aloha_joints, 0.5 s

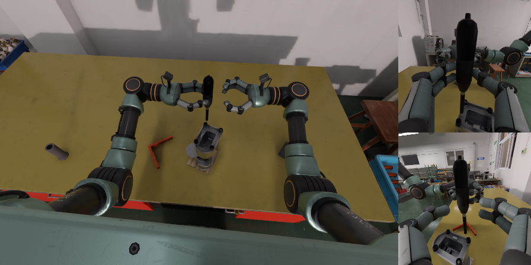R joints 29 4 72 95 -97 12, 550 -32 369, -10 100 1, 100 10 -1, 48, tips 0 -33 129, 12 32 131, -12 32 131. L joints 25 3 79 93 -93 14, 540 27 365, -4 -100 0, -100 4 1, 26, tips 0 21 145, 12 -22 146, -12 -22 146. Torso joints 811. Base. Camera 126 7 799, 53 5 -84, 10 -100 0
[0.433, 0.057, 1.378, 1.632, -1.619, 0.242, 0.21, 0.000, 0.021, 0.145, 0.012, -0.022, 0.146, -0.012, -0.022, 0.146, 0.514, 0.062, 1.254, 1.653, -1.687, 0.207, 0.38, 0.000, -0.033, 0.129, 0.012, 0.032, 0.131, -0.012, 0.032, 0.131, 0.811, 0.000, 0.000, 0.000]

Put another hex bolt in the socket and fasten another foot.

[0.457, 0.059, 1.335, 1.629, -1.618, 0.224, 0.09, 0.000, 0.000, 0.136, 0.012, -0.002, 0.138, -0.012, -0.006, 0.140, 0.525, 0.003, 1.256, 1.595, -1.672, 0.206, 0.38, 0.000, -0.033, 0.129, 0.012, 0.032, 0.131, -0.012, 0.032, 0.131, 0.811, 0.000, 0.000, 0.000]
